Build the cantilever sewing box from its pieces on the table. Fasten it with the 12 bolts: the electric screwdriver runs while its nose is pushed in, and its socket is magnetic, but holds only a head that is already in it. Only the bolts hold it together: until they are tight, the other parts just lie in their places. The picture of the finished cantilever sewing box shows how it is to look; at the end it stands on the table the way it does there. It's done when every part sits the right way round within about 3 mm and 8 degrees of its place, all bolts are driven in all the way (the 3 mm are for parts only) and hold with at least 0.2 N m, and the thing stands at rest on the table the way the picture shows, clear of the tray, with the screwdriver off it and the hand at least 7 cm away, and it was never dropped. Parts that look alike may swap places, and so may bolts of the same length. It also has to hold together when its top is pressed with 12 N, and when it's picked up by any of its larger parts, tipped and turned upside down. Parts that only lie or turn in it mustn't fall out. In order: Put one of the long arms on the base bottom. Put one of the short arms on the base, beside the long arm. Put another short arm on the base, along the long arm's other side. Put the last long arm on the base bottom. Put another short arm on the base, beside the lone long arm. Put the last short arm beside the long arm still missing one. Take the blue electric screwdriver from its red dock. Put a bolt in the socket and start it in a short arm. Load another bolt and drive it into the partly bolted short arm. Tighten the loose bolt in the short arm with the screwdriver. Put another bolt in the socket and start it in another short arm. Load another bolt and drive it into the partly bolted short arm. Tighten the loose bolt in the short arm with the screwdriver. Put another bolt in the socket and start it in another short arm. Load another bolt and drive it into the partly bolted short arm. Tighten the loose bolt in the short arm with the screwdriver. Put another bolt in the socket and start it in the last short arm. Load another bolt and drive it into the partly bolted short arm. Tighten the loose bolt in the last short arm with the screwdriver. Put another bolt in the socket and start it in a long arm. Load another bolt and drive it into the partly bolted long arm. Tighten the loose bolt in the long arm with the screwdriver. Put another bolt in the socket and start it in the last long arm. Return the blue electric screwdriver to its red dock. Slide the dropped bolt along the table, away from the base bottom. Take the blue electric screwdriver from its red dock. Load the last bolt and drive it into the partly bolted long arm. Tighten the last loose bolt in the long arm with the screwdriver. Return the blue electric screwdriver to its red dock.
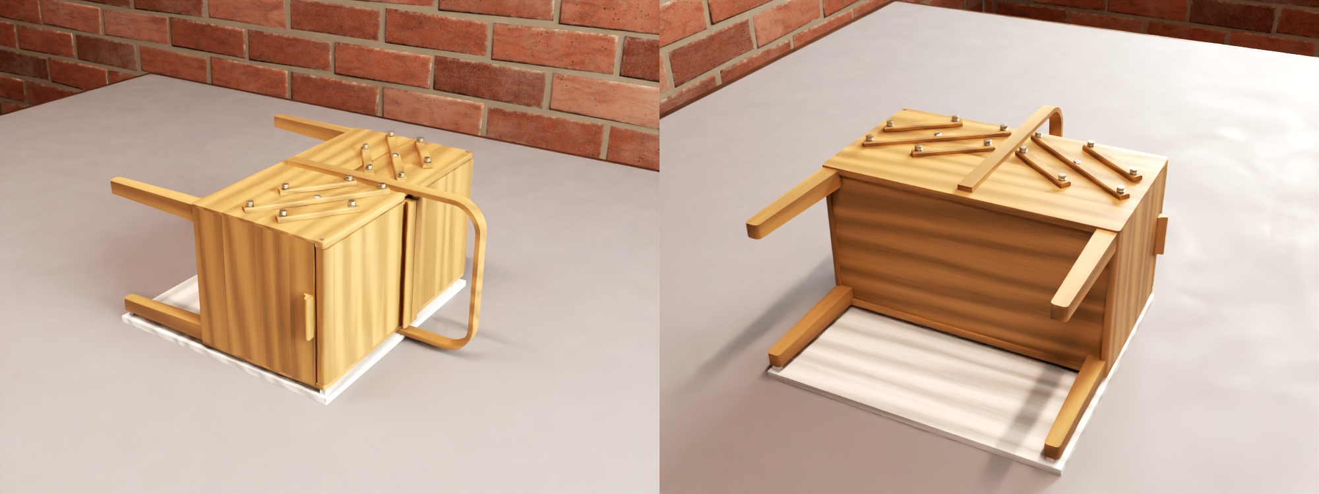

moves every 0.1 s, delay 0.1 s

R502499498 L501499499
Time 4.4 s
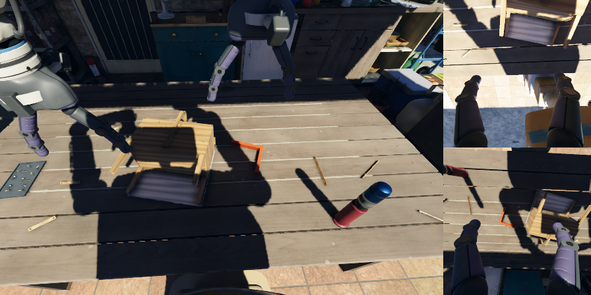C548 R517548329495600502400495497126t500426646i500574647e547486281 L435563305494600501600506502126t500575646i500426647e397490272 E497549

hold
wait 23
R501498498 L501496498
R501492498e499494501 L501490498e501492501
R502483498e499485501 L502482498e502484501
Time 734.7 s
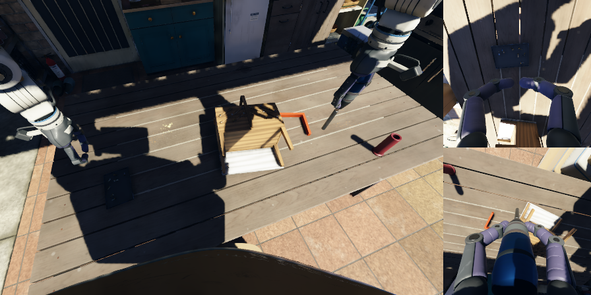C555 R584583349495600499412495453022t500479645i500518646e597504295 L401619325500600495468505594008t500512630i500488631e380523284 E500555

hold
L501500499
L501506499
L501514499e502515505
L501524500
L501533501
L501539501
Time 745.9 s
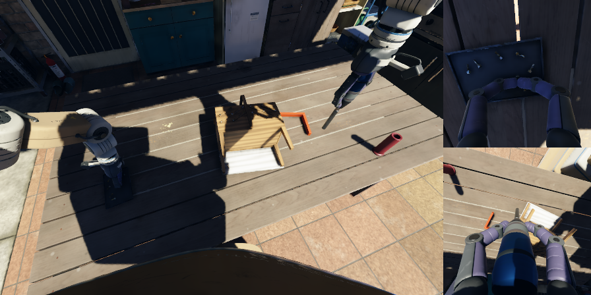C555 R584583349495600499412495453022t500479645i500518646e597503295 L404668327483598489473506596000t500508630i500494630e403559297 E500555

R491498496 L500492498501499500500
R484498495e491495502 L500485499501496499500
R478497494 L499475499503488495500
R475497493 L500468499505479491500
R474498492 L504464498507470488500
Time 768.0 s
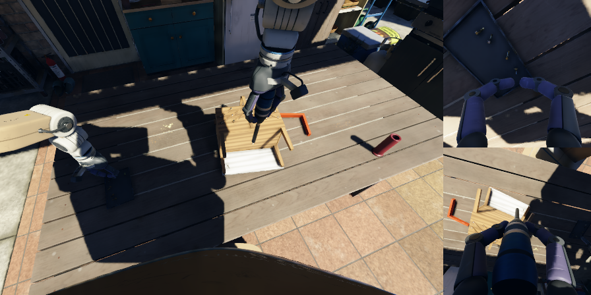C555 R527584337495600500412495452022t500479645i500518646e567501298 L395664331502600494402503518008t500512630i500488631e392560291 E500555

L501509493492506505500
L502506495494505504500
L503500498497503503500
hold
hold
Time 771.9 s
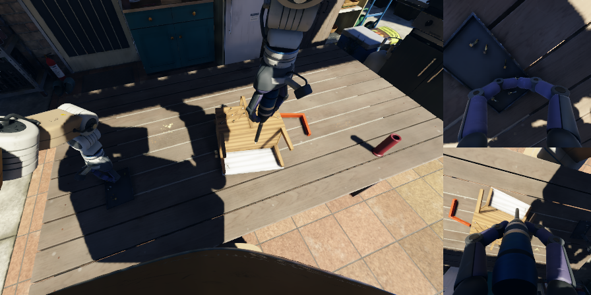C555 R531585338495600500412495452022t500479645i500518646e569501298 L395667329494598483404499527000t500508630i500494630e405564296 E500555

R535505512 L510460497513477492500
R535506512 L520460497513474490500
R536506512 L533469499509475489500
R535506512 L544480500505478489500
R535506513 L548486500503480488500
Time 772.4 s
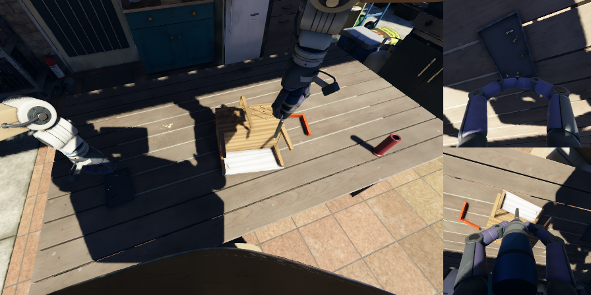C555 R548589346494600500412495452022t500479645i500518646e579504300 L403649331509600503401509491000t500507630i500494630e380554282 E500555

R532505512 L547488499503481488500
R525503508 L546488500502481488500
R517501504500500499500 L547488500501482487500
R509499501 L547487501501482487500
L547487501501482487500e506506504
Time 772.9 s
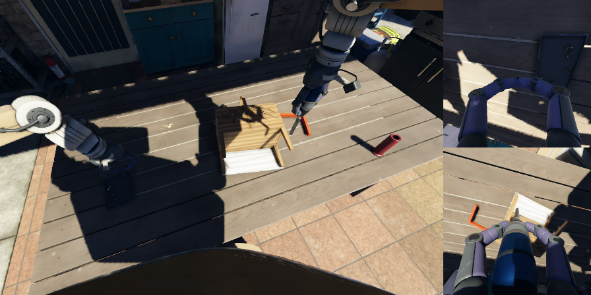C555 R562592351495600499412495452022t500479645i500518646e584506300 L426642332526595514414530459000t500507630i500494630e379557280 E500555

L547487501500482487500
L547487501499483486500
L547488500499483486500
L546488500498483486500
L545488501498484486500
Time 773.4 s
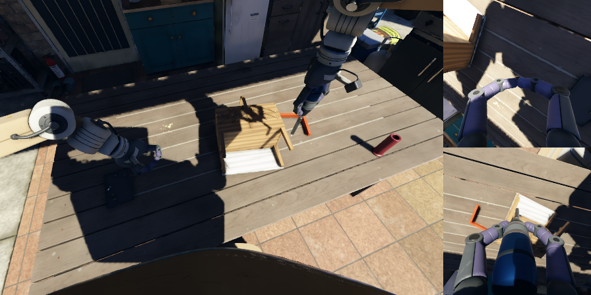C555 R562593352495600499412495452022t500479645i500518646e584506300 L450636334541588525440547435000t500507630i500494630e382561281 E500555

L545487502497484485500
L545488501497484485500
L546488500497485485500e516514505
L547488500496486484500
L548488500495486484500
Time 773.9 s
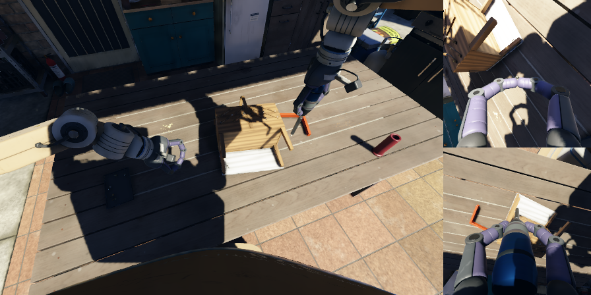C555 R562593352495600499412495452022t500479645i500518646e584506300 L472630336554577534475554419000t500507629i500494630e389569283 E500555

L547488500495486484500
L546488500495487484500
L546488500494487483500
L546488501493487483500e526518501
L546487500493488483500
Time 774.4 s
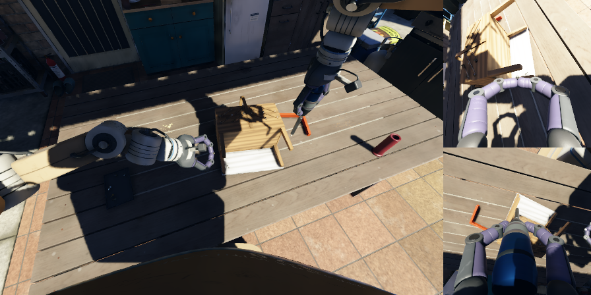C555 R562593352495600499412495452022t500479645i500518646e583506300 L498624337566562542515545412000t500507629i500494630e404580285 E500555

L546487499493489483500
L547488499493489482500
L546489500493490483500
L545490501493491483500e536514494
L544491502493492484500
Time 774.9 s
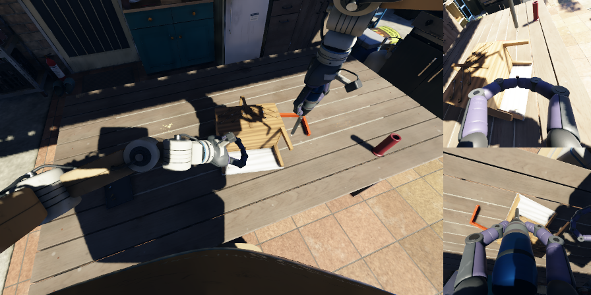C555 R562592352495600499412495452022t500479645i500518646e583506300 L522619338574547548542523412000t500507629i500494630e420590282 E500555

L540495504494494487500i500504498
L536498507496496490500
L531502509498498494500
L526503510499499497500
L519503510
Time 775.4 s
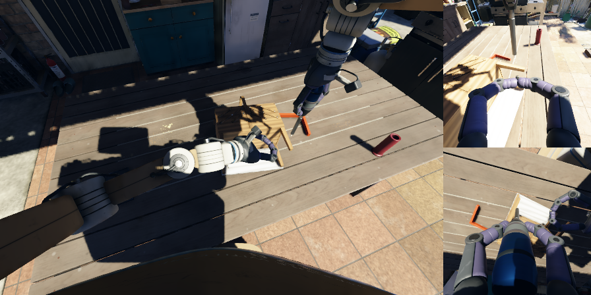C555 R562593352495600499412495452022t500479645i500518646e583507300 L542619341578538550552506415000t500507629i500494630e438591281 E500555

L513502507
L506501503
hold
hold
hold
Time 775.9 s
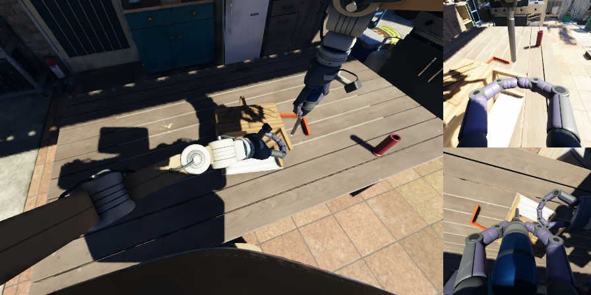C555 R562593352495600499412495452022t500479645i500518646e583507300 L547621344578537550552506415000t500507629i500494630e443590282 E500555

hold
B501496507
B503489519
B506481534
B509473548
B512466559
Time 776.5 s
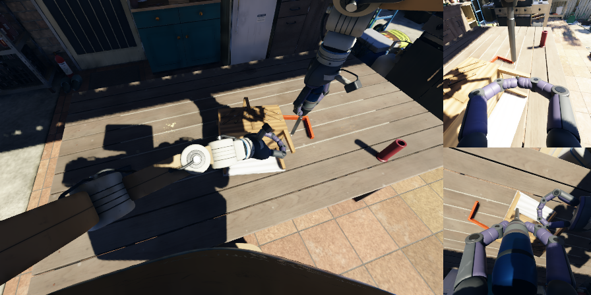C555 R562593352495600499412495452022t500479645i500518646e584507303 L547620344578537550552506415000t500507629i500494630e444590282 E500555

B513462566
B514460572
B515458576
B515458574
B514460570
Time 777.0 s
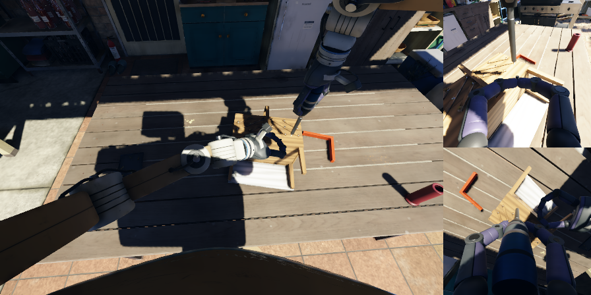C555 R562593352495600499412495452022t500479645i500518646e583507301 L547621344578538550552506415000t500507629i500494630e443590282 E500555

B512465562
R498497498 B510471551
B508478539
B505486524
B502494510
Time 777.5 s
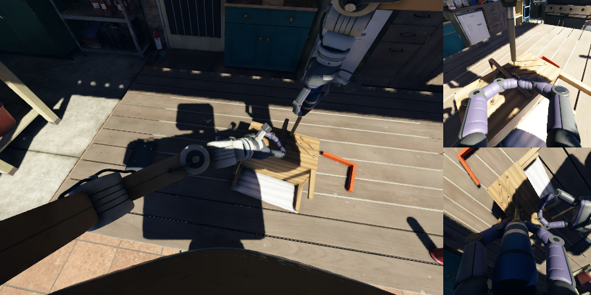C555 R562593352495600499412495452022t500479645i500518646e582506300 L546621344578538550552506415000t500507629i500494630e442590281 E500555

hold
hold
hold
hold
hold
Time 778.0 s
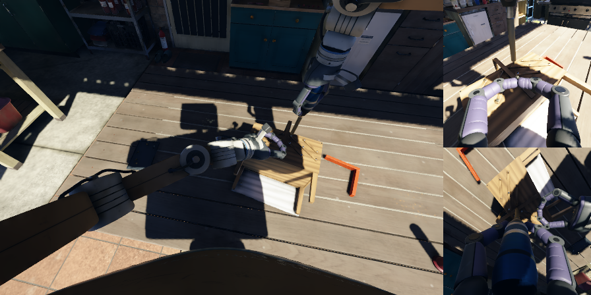C555 R562593352495600499412495452022t500479645i500518646e583506300 L547621344578537550552506415000t500507629i500494630e443590282 E500555

hold
hold
hold
L499498499500500499500
L499498499500500500500
R500501497 L499503499
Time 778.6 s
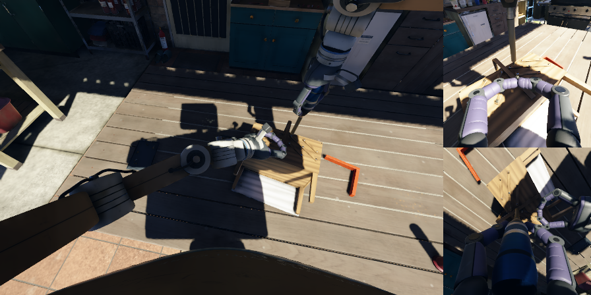C555 R562593352495600499412495452022t500479645i500518646e583507300 L547621344578537550552505415000t500507629i500494630e443590282 E500555

R501507496 L499509498
R500511496 L499514498500499499500
R499512496 L500513498
R498508497 L500509498
R498503498
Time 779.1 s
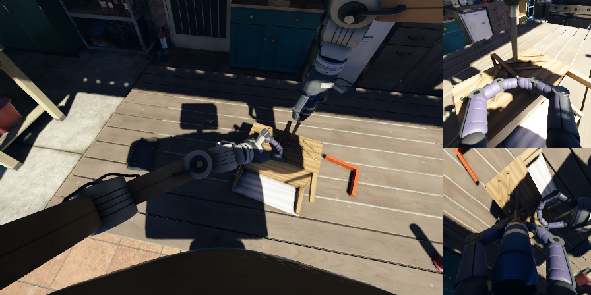C555 R563598351495600499412495452022t500479645i500518646e585509301 L547626344578537551553505415000t500507629i500494630e444591280 E500555

L499499499t500497498
R499497498
hold
hold
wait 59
Li500503499
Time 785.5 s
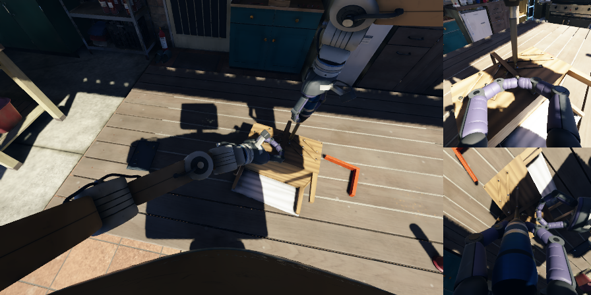C555 R562599351495600499412495452022t500479645i500518646e585510301 L547627344578537551553505415000t500507629i500494630e445591280 E500555

hold
hold
hold
hold
hold
hold
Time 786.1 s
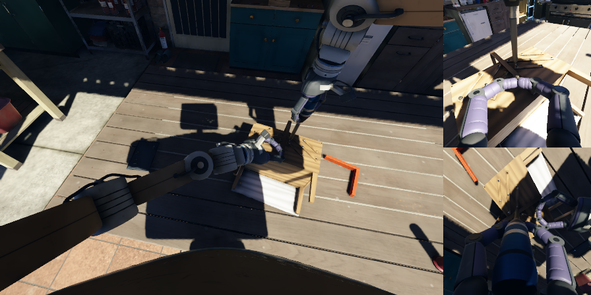C555 R562599351495600499412495452022t500479645i500518646e585510301 L547627344578537551553505415000t500507629i500494630e445591280 E500555

hold
hold
hold
hold
hold
Li500504498
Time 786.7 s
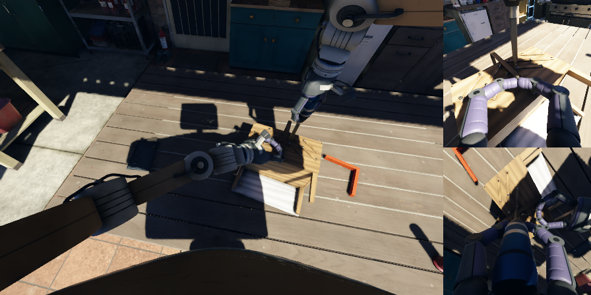C555 R562599351495600499412495452022t500479645i500518646e585510301 L547627344578537551553505415000t500507629i500494630e445591280 E500555

hold
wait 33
R499498498
R500499498
hold
R500499497t500521490
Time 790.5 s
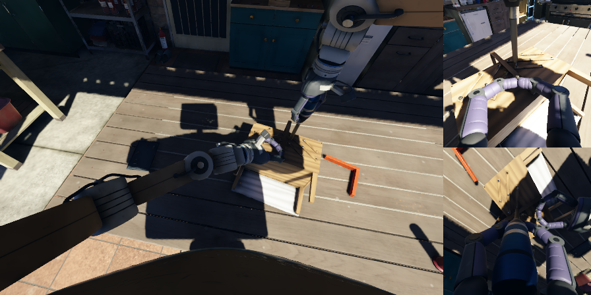C555 R563599351495600499412495452022t500479645i500518646e585510301 L547627344578537551553505415000t500507629i500494630e445591280 E500555

R500499497
R500500497
hold
hold
hold
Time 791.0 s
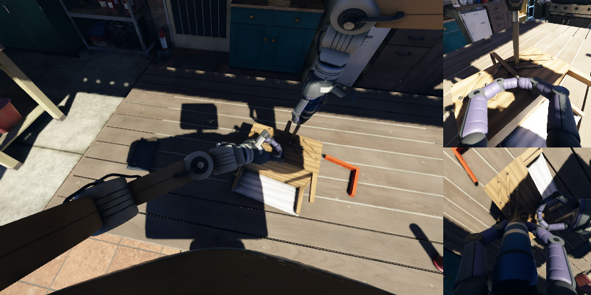C555 R563600350495600499412495452022t500479645i500518646e586510301 L547627344578537551553505415000t500507629i500494630e445591280 E500555

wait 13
R499499498
R499501498
R499502498
hold
hold
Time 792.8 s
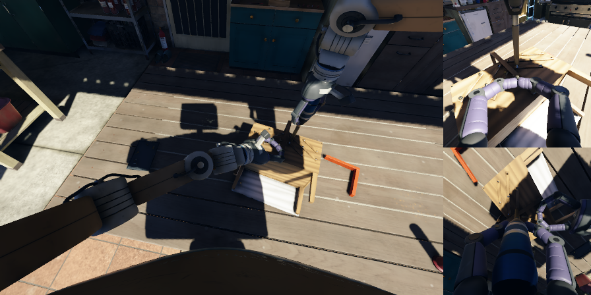C555 R563601350495600499412495452022t500479645i500518646e586511301 L547627344578537551553505415000t500507629i500494630e445591280 E500555

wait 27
R499498499
R499499499
R499499499
R499499499
R500499499
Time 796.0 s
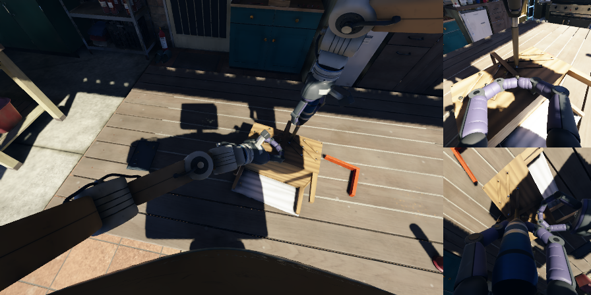C555 R563602351495600499412495452022t500479645i500518646e585512302 L547627344578537551553505415000t500507629i500494630e445591280 E500555

hold
R500498498
R499498497
hold
R498498497
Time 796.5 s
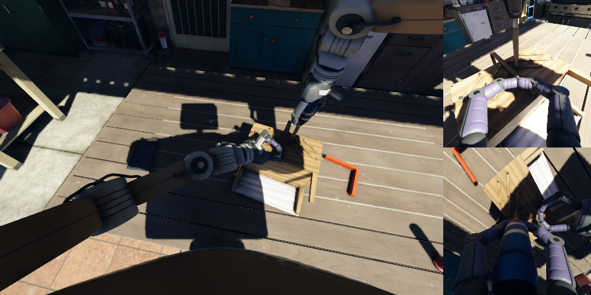C555 R563602350495600499412495452022t500479645i500518646e586512302 L547627344578537551553505415000t500507629i500494630e445591280 E500555

R498498498
R498498499
hold
R499498499
R500498499
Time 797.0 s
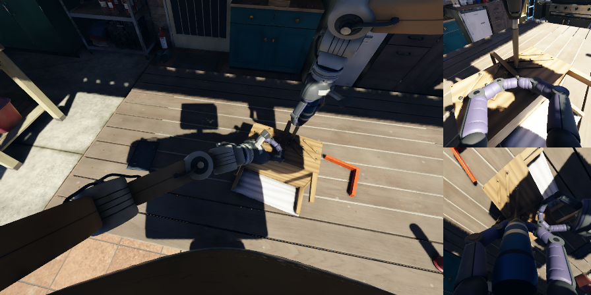C555 R563602351495600499412495452022t500480645i500518646e585512302 L547627344578537551553505415000t500507629i500494630e445591280 E500555

R500499498
hold
R499501498
R499502498500500500500
R499502498
R499502498
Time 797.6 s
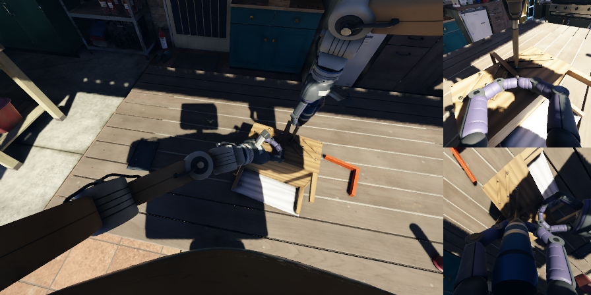C555 R563603351495600499412495452022t500480645i500518646e586512302 L547627344578537551553505415000t500507629i500494630e445591280 E500555

R499502499
R499502499
R499502498t500521491
R499502498
hold
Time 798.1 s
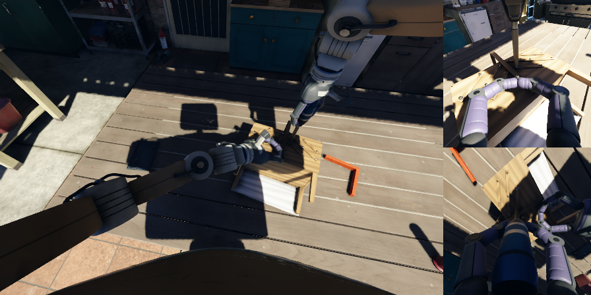C555 R563603351495600499412495452022t500480645i500518646e586513302 L547627344578537551553505415000t500507629i500494630e445591280 E500555

hold
hold
hold
hold
hold
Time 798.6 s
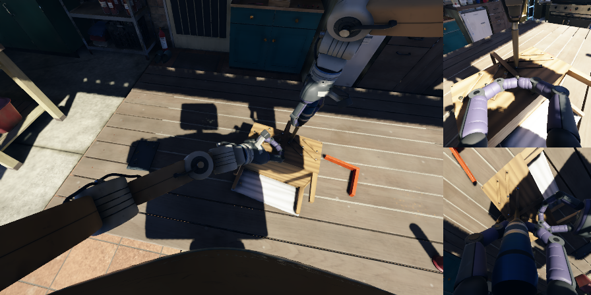C555 R563603351495600499412495452022t500480645i500518646e586513302 L547627344578537551553505415000t500507629i500494630e445591280 E500555

hold
hold
R499499498
hold
R499499498
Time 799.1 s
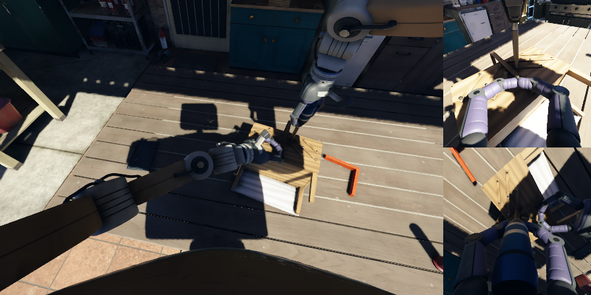C555 R563603351495600499412495452022t500480645i500518646e586513302 L547627344578537551553505415000t500507629i500494630e445591280 E500555

hold
hold
hold
hold
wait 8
R499496498 L500497499501500497500
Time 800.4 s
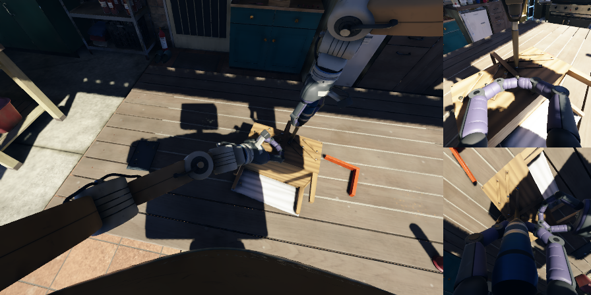C555 R563603351495600499412495452022t500480645i500518646e586512302 L547627344578537551553505415000t500507629i500494630e445591280 E500555

R499490498 L501495499503500495500
R499484498 L502494499504500494500
R499478498 L502493498504500493500t500497499
R499472496 L503493498504500492500
R497465496 L503492498505500492500
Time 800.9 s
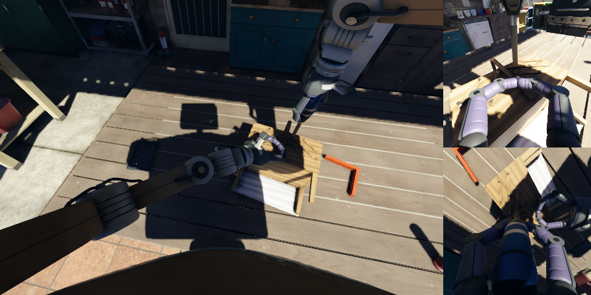C555 R563595350495600499412495452022t500479645i500518646e586508300 L549625344581525553553504416000t500507630i500494631e446593277 E500555

R487465492 L495491495506500491500
R474470489 L484490491506499490500
R463482486500500500500 L472490489506499489500
R458492485 L467490488507500489500e471511489
R457498485 L465493488505500492500
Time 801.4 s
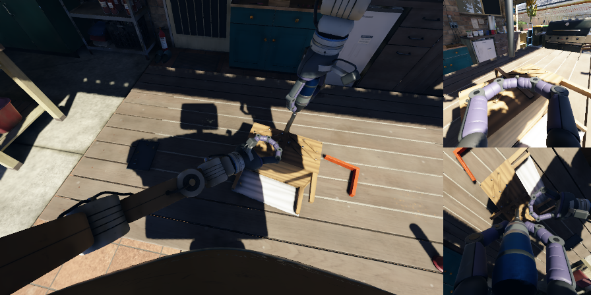C555 R552584346495600500412495452022t500479645i500518646e581502298 L542620341583508555555504416000t500507630i500494631e440597273 E500555

R456499485 L463496487503500495500
R459499486e473498500 L466497489
R462498487 L470497490501501498500
R471498489500500501500 L479497493501501498500
R480499491 L487498496501500498500
